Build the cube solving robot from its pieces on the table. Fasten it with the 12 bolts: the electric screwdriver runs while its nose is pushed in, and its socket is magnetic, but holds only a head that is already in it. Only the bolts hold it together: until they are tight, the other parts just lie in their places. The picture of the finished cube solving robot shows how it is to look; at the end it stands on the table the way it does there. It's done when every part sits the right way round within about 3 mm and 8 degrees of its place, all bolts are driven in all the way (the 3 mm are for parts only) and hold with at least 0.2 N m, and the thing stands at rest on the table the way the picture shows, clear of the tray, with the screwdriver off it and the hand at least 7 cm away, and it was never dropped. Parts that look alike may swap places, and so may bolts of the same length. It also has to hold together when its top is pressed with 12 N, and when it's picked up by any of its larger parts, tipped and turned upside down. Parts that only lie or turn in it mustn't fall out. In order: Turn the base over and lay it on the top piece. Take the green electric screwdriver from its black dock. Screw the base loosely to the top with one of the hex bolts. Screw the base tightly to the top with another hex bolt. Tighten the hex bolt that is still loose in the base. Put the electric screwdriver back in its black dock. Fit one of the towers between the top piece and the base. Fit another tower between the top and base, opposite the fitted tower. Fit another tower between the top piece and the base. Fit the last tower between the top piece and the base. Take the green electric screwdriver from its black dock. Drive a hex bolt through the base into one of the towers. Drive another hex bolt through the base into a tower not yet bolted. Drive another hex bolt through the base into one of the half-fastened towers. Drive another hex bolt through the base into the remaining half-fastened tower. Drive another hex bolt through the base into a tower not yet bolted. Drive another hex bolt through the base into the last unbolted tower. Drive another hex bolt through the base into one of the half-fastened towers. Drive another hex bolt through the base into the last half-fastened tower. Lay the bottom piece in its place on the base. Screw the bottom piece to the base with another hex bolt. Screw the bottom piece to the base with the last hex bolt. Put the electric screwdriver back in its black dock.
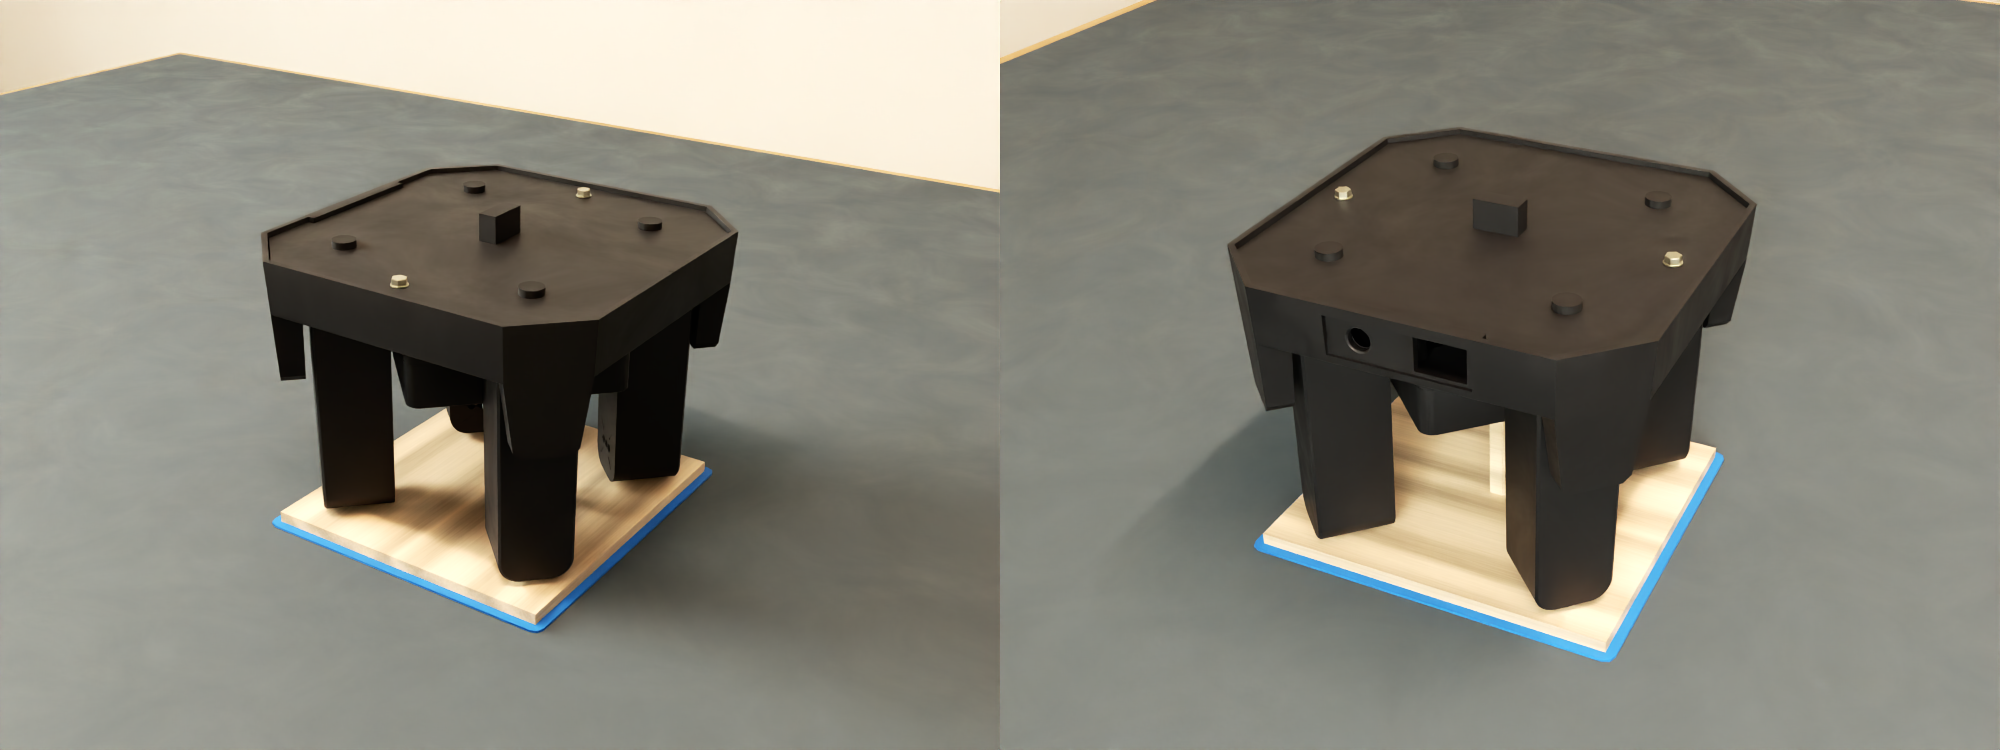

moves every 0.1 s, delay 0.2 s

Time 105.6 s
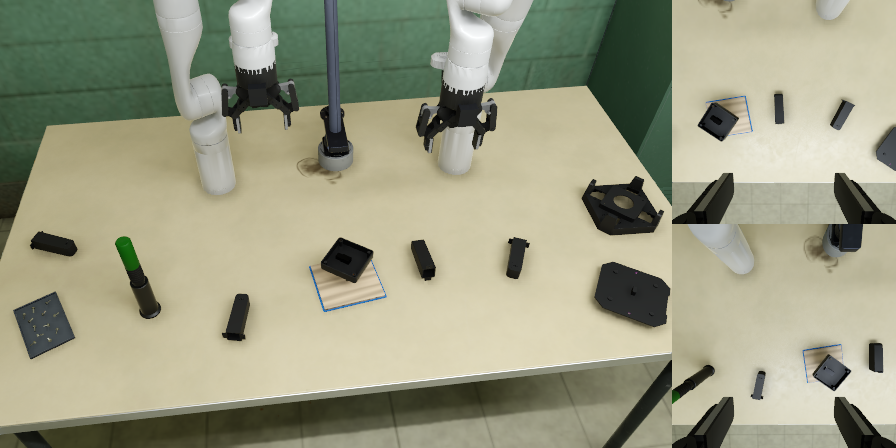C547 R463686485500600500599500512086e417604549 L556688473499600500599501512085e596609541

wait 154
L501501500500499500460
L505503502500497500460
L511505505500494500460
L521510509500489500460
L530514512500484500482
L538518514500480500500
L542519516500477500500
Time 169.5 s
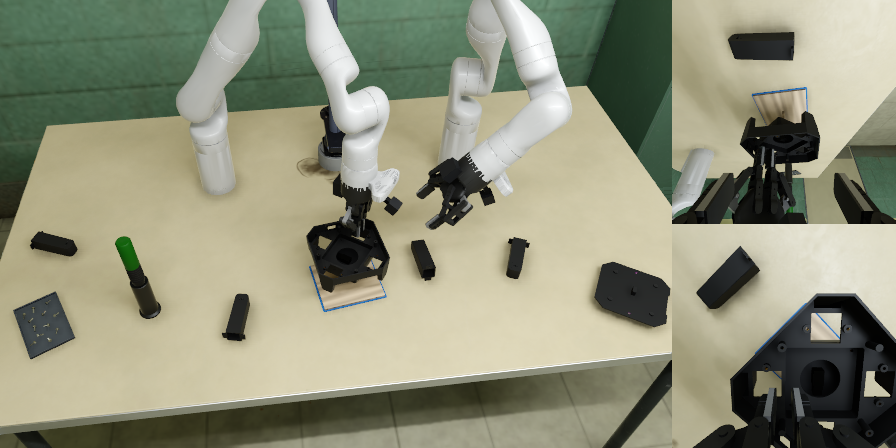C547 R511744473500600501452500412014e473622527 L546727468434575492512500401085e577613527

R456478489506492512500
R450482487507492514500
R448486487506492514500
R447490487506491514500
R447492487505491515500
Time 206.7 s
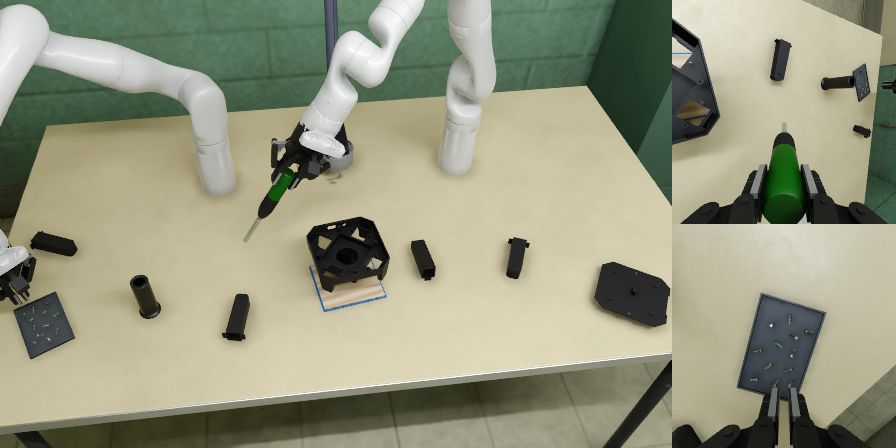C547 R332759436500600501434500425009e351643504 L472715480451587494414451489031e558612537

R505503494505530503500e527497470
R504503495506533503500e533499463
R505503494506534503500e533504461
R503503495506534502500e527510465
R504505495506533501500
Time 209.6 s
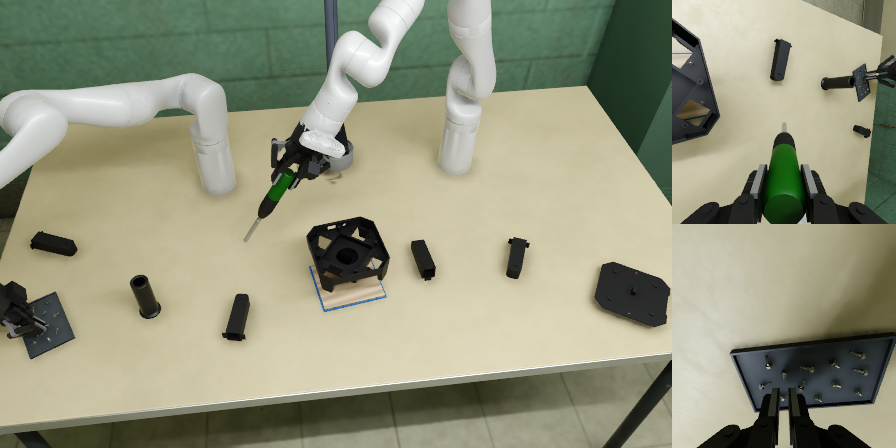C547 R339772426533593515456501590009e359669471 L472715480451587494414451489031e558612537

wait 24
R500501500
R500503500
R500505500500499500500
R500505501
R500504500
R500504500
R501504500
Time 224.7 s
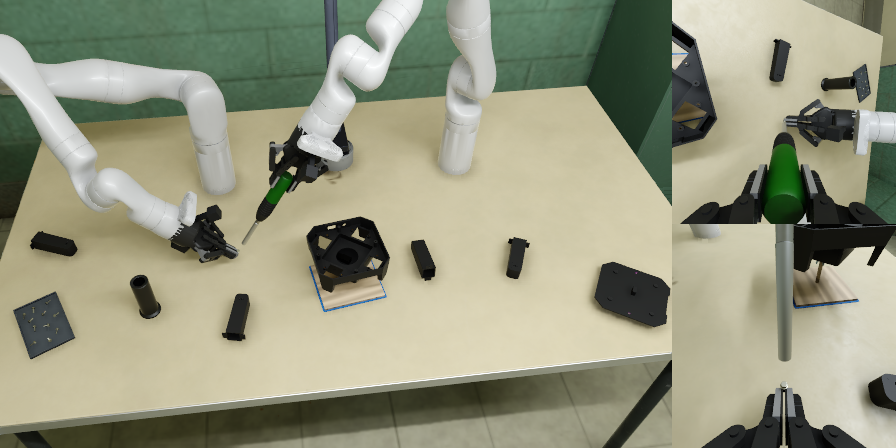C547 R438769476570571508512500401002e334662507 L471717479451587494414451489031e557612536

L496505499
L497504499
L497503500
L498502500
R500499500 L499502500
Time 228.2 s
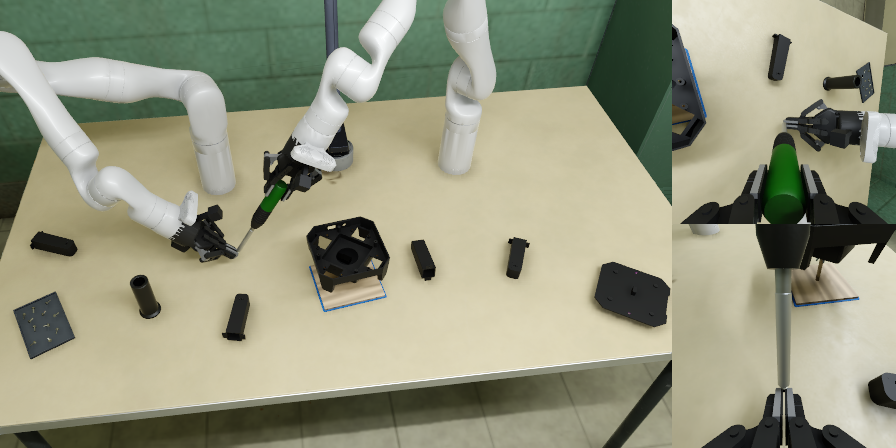C547 R438769476567573508511500401002e335661507 L468722478451587494414451489031e554614533

R499497500499499514500
R500497500499499515500 L499500500499500500500
R500497500499500510500 L499500500497504500500
L499500499494510500500
L499501499490516500500
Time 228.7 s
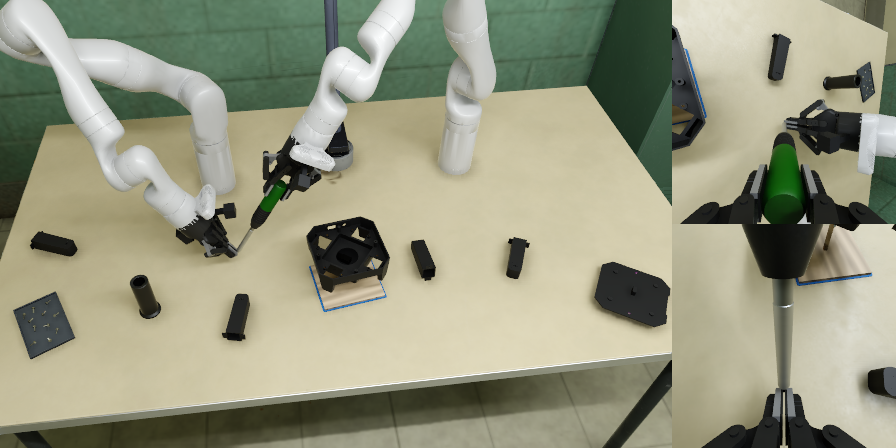C547 R438768476547588506512501401002e357639501 L468722479452587494413451490031e554614533

L499502500488521499500
L499501500486524499500
L499501500486524499500
L499501500486524499500
L499501500486524499500
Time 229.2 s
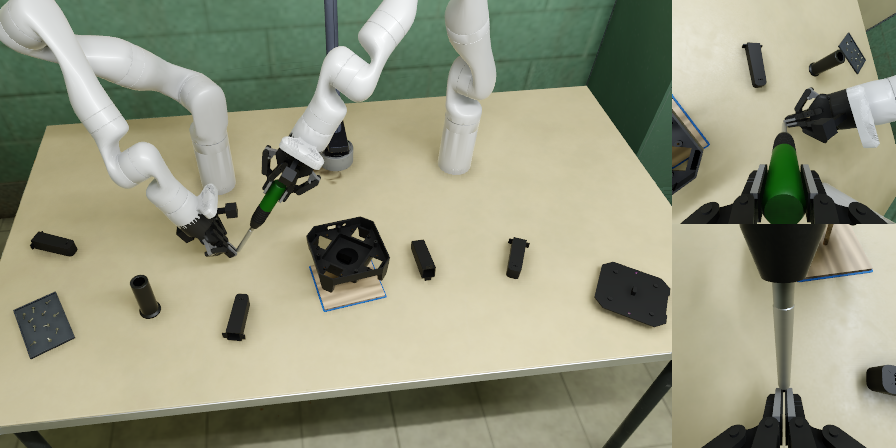C547 R438767476546588506512500401002e360636501 L467722478451587494416455531031e555615531

L499501499486524499500
L500501499486524499500
L500499500488521499500
L500500500490517499500
L499500500494510500500
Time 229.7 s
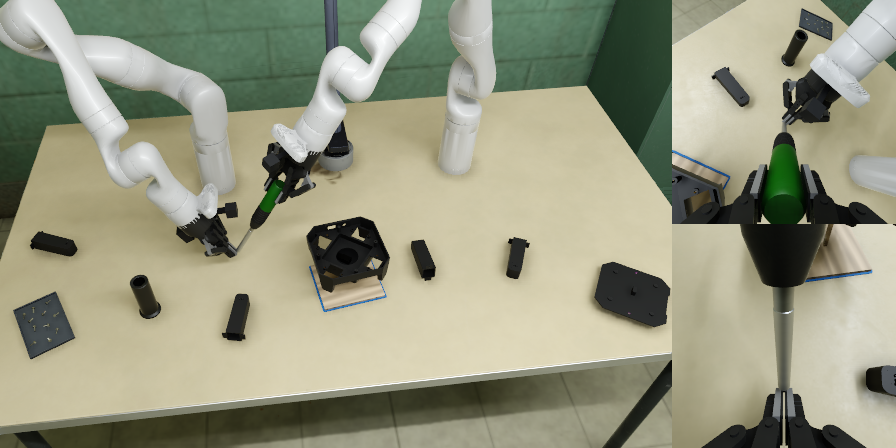C547 R438767476547588506512500401002e360636501 L467722478451587494439471574031e558615528

hold
hold
L500500500499500500500
hold
hold
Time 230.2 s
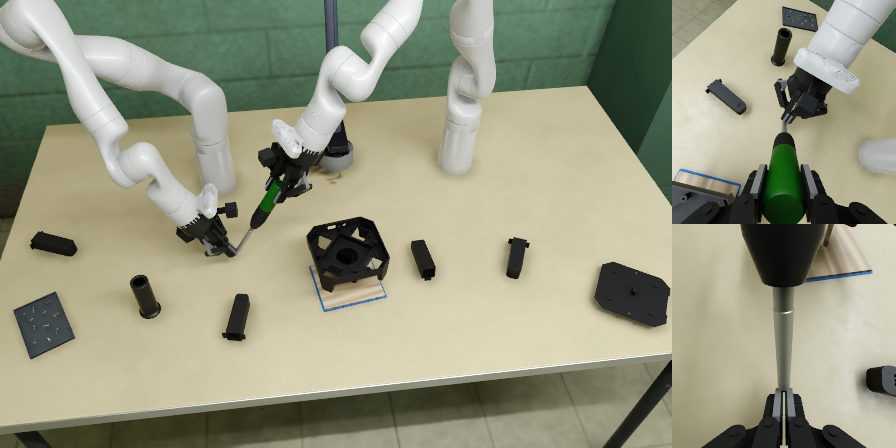C547 R438767476547588506512500401002e360636501 L467722478451587493448477582031e559615527

L499500499500500500500
hold
hold
L500500500
hold
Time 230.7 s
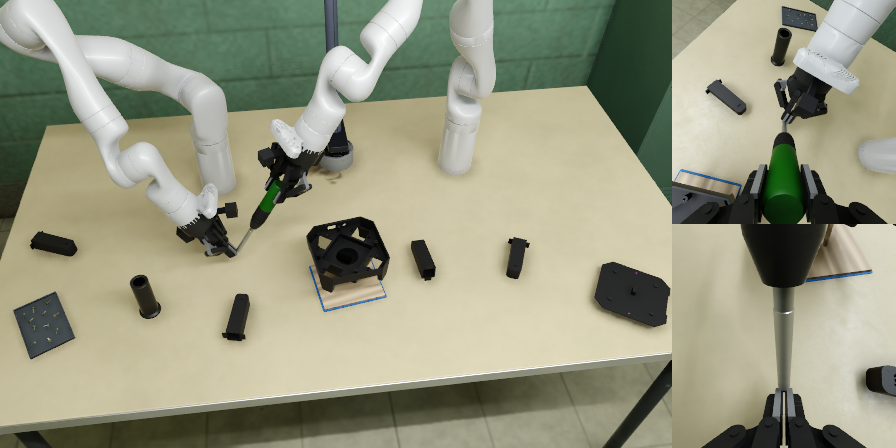C547 R438767476547588506512500401002e360636501 L467722478451587494449477583031e559615527

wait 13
R500500500500500500514
R500500500500500500504
L500499499
hold
hold
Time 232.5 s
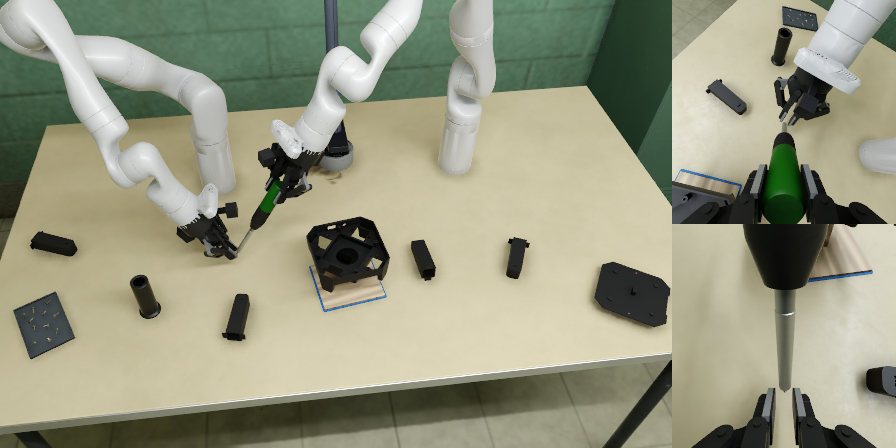C547 R438767476547588506512500401021e360636501 L467723478451587493448477583031e559615527

L500498500
hold
hold
hold
hold
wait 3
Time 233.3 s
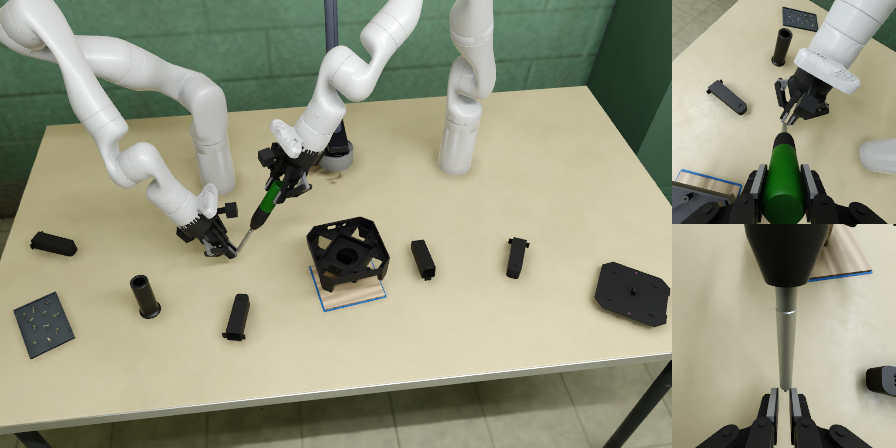C547 R438767476547588506512500401010e360636501 L467722478451587493448477583031e559615527

hold
hold
hold
hold
hold
L501498500
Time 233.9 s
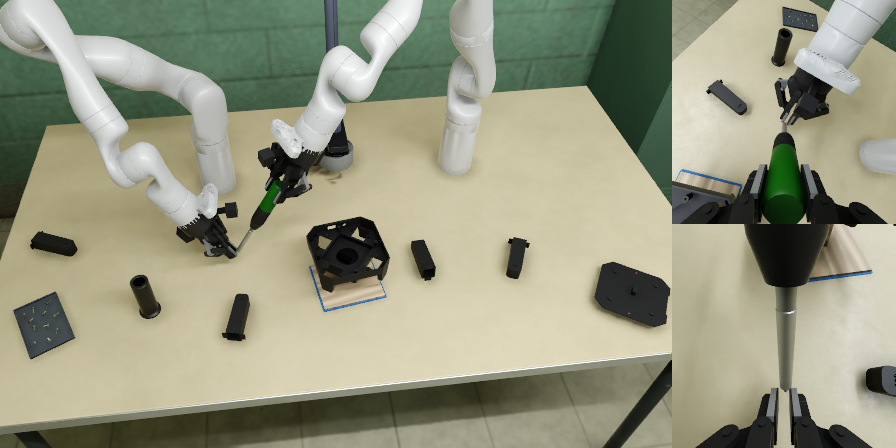C547 R438767476547588506512500401010e360636501 L467722478451587493448477583031e559615527

L502496500
R500501500500500496500 L503494500
R501501500501500491500 L503493501
R500502500501500487500 L504492501
R501502500501500486500 L504492500
R501502501502500487500 L503494499
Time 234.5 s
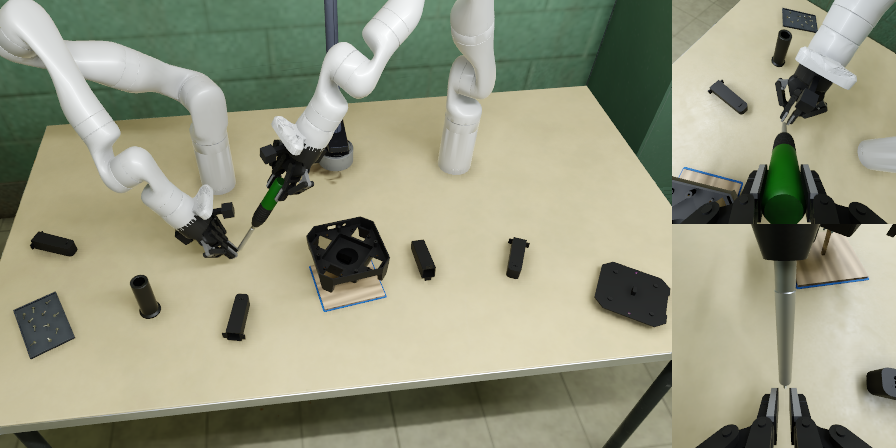C547 R438768476554584507512500401010e354641502 L468720479451587493448477583031e560614528

R501501500501500488500 L501496500
R500501500501500492500
hold
hold
hold
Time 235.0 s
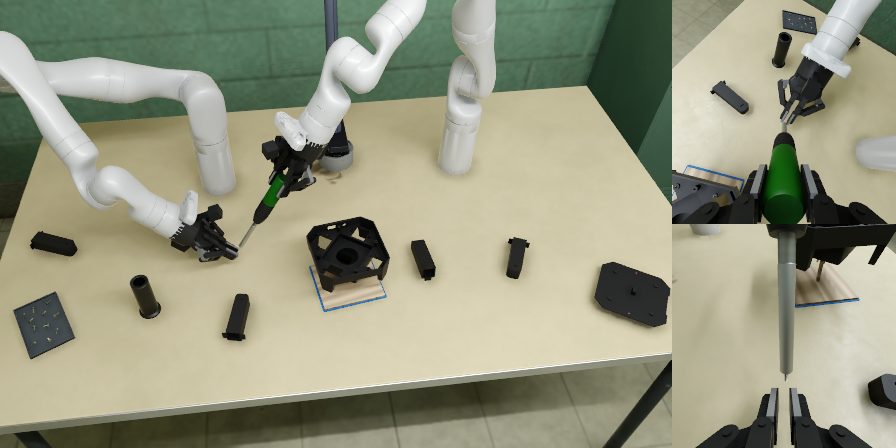C547 R438768476569572508512500401010e335661507 L469718479451587493448477583031e562614530

hold
hold
hold
L501499500
hold
hold
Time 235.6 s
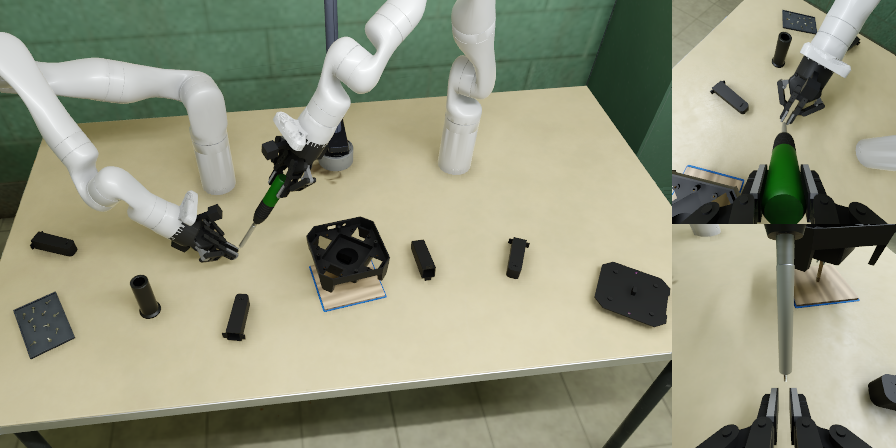C547 R438768476569572508512500401010e335661507 L469718479451587493448477583031e562614530

hold
hold
hold
hold
hold
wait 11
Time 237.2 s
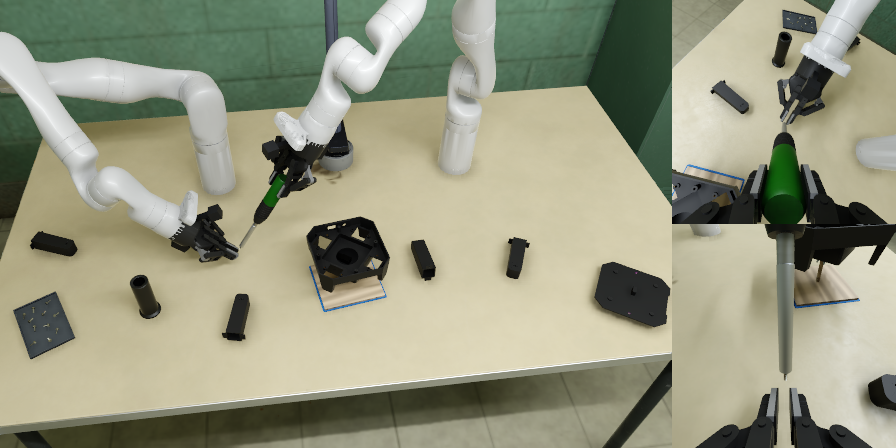C547 R438768476569572508512500401010e335661507 L469718479451587493448477583031e562614530

hold
hold
hold
hold
hold
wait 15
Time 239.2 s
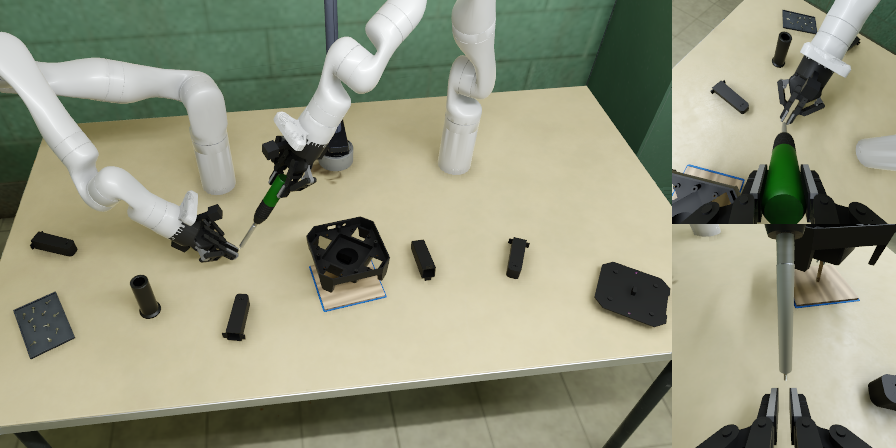C547 R438768476569572508512500401010e335661507 L469718479451587493448477583031e562614530

hold
hold
hold
hold
hold
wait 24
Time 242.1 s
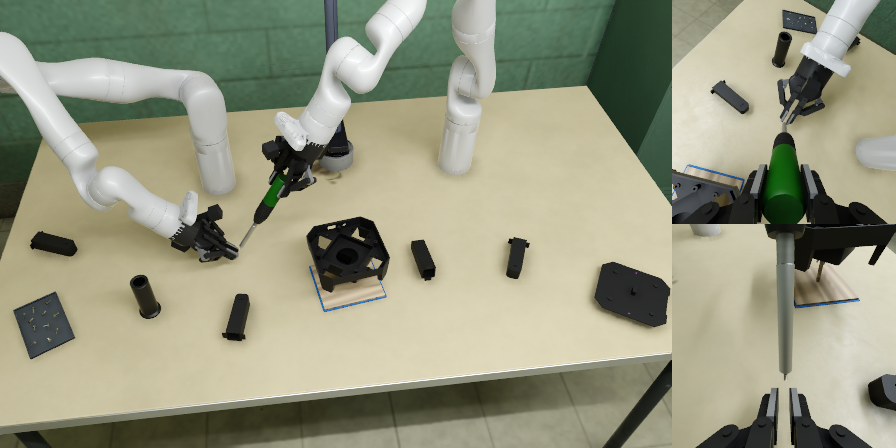C547 R438768476569572508512500401010e335661507 L469718479451587493448477583031e562614530

hold
hold
hold
hold
hold
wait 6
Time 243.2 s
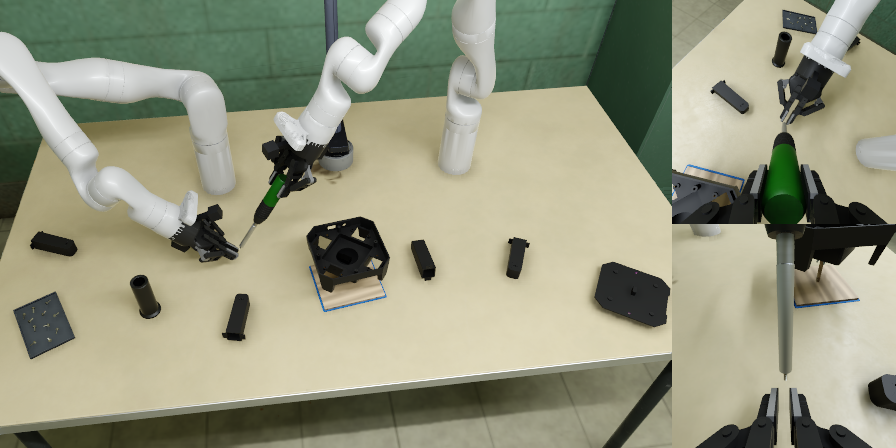C547 R438768476569572508512500401010e335661507 L469718479451587493448477583031e562614530

hold
hold
hold
hold
hold
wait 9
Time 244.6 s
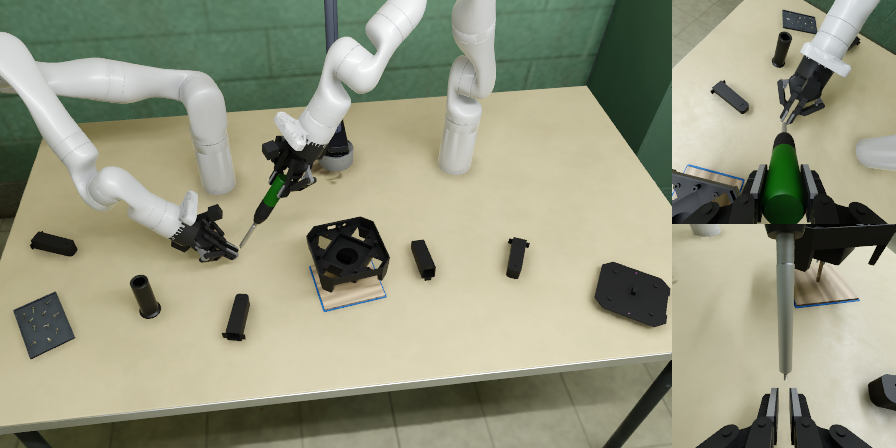C547 R438768476569572508512500401010e335661507 L469718479451587493448477583031e562614530

hold
hold
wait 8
R498498500 L501497500
R496494500500500500503 L503494501
R493487498 L507487499500497499500
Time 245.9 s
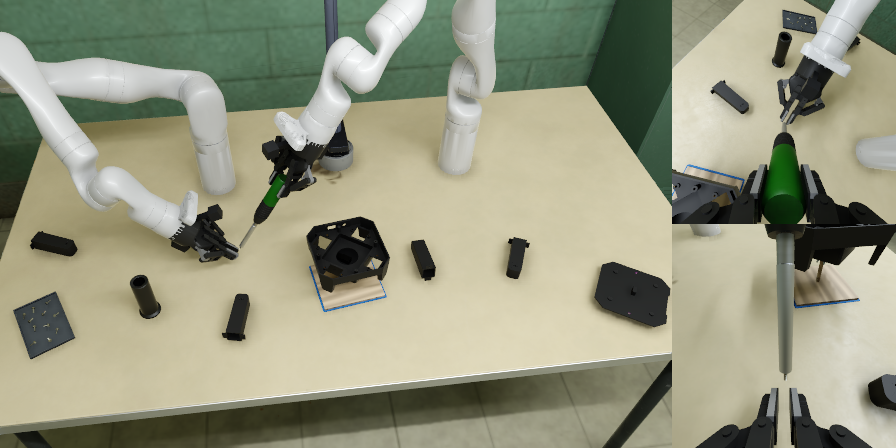C547 R438768476569572509512500401010e335661507 L469718479451587493448477583031e562614530

R489481497500501501500 L511480496501493497500
R484475494500503503495 L515471491501488495500e499493521
R479470491500505505500 L519467487502483493500e491494525
R476468488500507507500 L521464485503480491500e486497523
R471469485500508508500 L523465482504478490500e482500515
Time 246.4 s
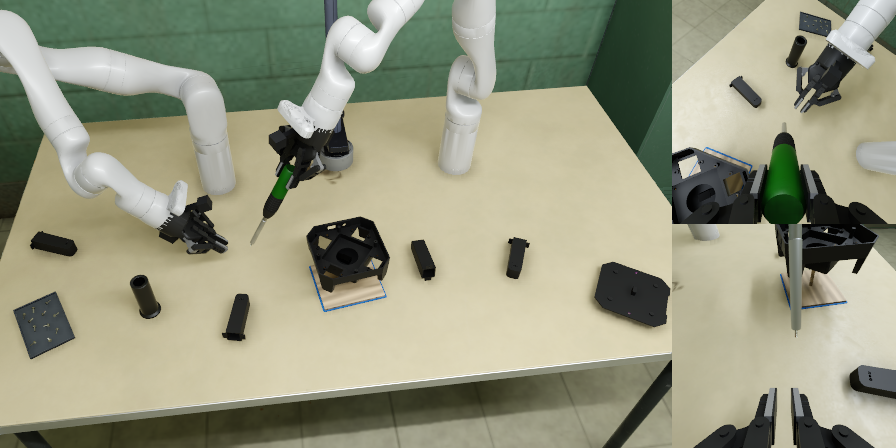C547 R432759474567574506509500400011e336654515 L475709476458590489437479575031e562611536

R468471482500508509500 L524467479504477490500
R465475480501509509500 L527471477505476490500
R463478479501509509500 L529475476507475491500
R458481478501510509500 L532481474508475491500
R455483477502510510500 L534486472509475492500
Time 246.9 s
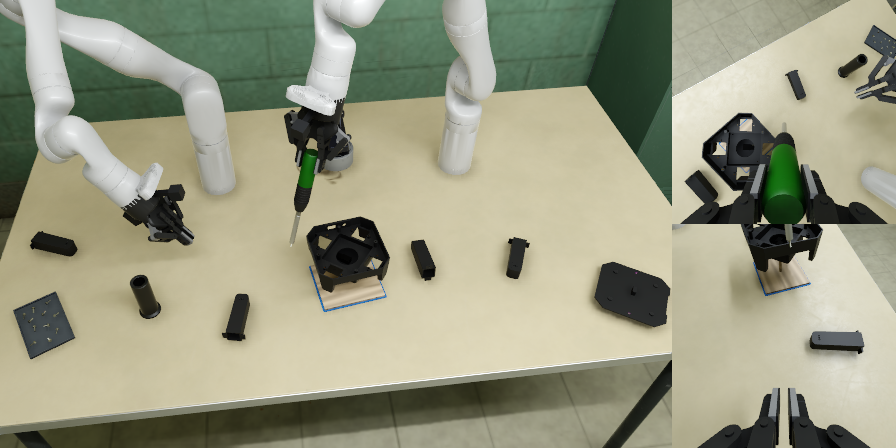C547 R416743465554584497493500400008e347635529 L489691466481597485409488540031e554612541

R452487476503510511500 L534495473509475493500
R451491475503510511500 L532503474509476493500
R452498475503510510500 L525510481507482495500
R454503476503510510500 L517513488505489497500
R455508476503510510500 L509510493502494499500
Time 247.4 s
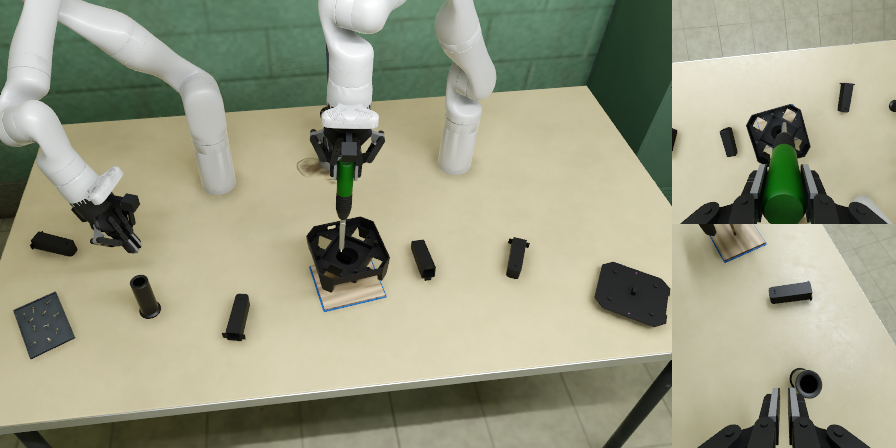C547 R391736452537593491474501403008e357627530 L506687453498600497400498496031e546621525

R453512475504511511500 L504507496
R453517476505511511500 L500502499
R454521475505510511500e497515467 L499500501
R457526477505510510500 L499500501500500499500
R462529479505510510500
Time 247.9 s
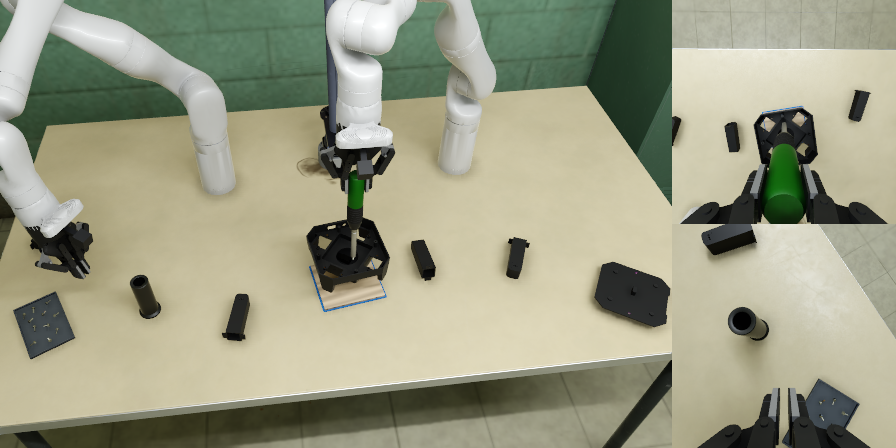C547 R367741438518598493456501410008e358629517 L509691451500600500401500488031e545624520

R465533481505510510500 L500499500
R467536482506510510500
R472539486505509508500
R479539488504507507500
R485534493503504505500
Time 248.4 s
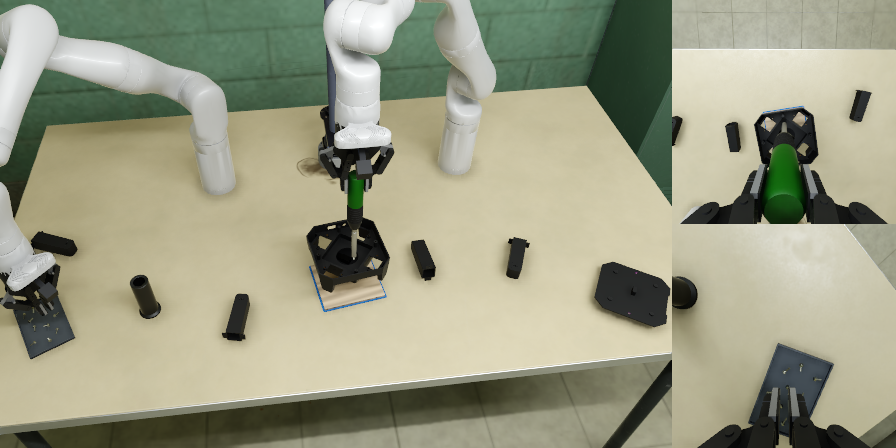C547 R347758427501600501440501420008e357641498 L509691451501600500401501488031e544624520

R494526496502502503500
R497518499
R501513499
R500506500
hold
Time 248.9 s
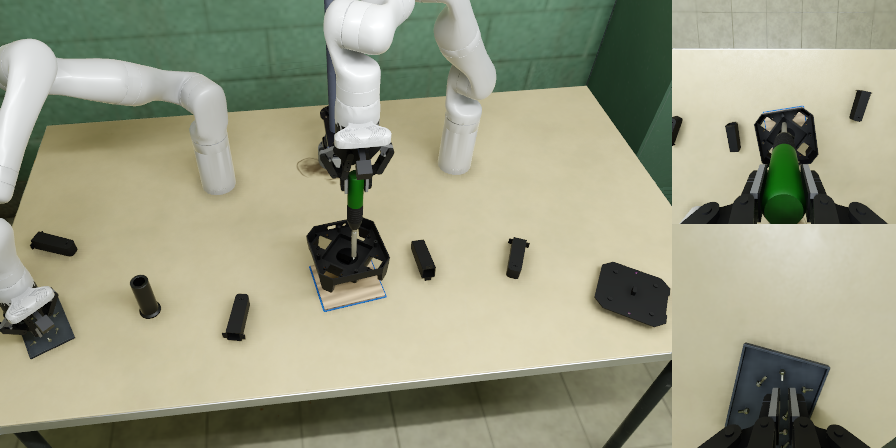C547 R342772425495600505435501424008e357651487 L509691451501600500401501488031e544624520

hold
R500500500
hold
hold
hold
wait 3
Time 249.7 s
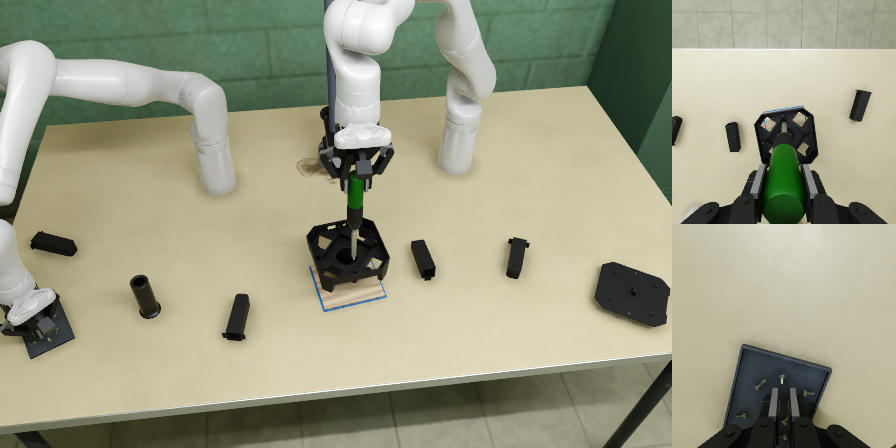C547 R342773425495600505435500424008e357651487 L509692451501600500401501488031e544624520

hold
hold
hold
hold
hold
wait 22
